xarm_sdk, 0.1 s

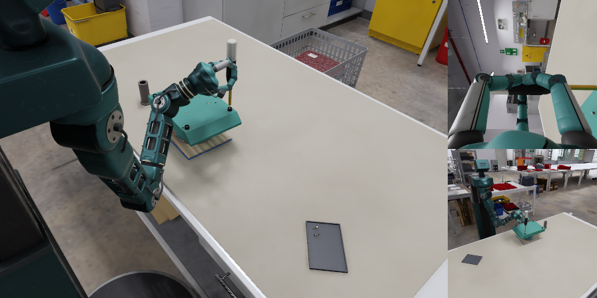R 574 176 292, 100 2 -2, -2 48 -88, 15, tips 0 -8 143, 6 4 144, -29 16 153. Base. Camera -33 -556 813, 46 59 -67, 79 -61 1
arm.set_servo_cartesian([574.2, 175.6, 292.4, -91.0, 28.7, -89.6])
arm.set_gripper_position(87)
arm.move_thumb(0.0, -7.7, 142.9)
arm.move_index(6.1, 3.5, 143.7)
arm.move_middle(-28.5, 16.5, 152.8)
base.move(0.0, 0.0, 0.0)

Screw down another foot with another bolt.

arm.set_servo_cartesian([573.4, 176.3, 290.1, -91.0, 28.8, -89.6])
arm.set_gripper_position(2)
arm.move_thumb(0.0, -1.9, 139.9)
arm.move_index(-7.9, -4.5, 132.7)
arm.move_middle(11.5, -6.5, 126.8)
